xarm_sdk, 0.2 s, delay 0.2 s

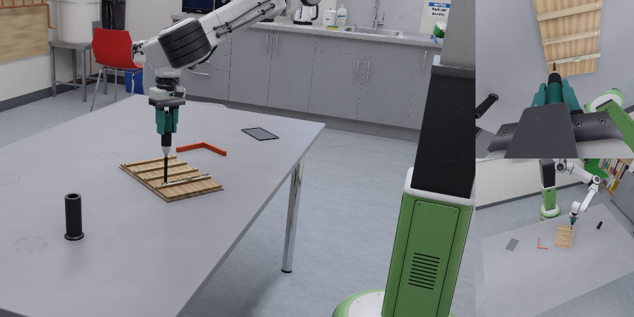R 677 29 202, -1 0 -100, -52 -85 0, 30. Base. Camera -21 1425 682, 30 -89 -34, -94 -34 7
arm.set_servo_cartesian([677.2, 28.9, 201.6, 179.9, 0.5, -31.7])
arm.set_gripper_position(275)
base.move(0.0, 0.0, 0.0)

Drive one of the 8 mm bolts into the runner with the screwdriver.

arm.set_servo_cartesian([678.3, 28.7, 199.5, 179.9, 0.5, -31.6])
arm.set_gripper_position(0)
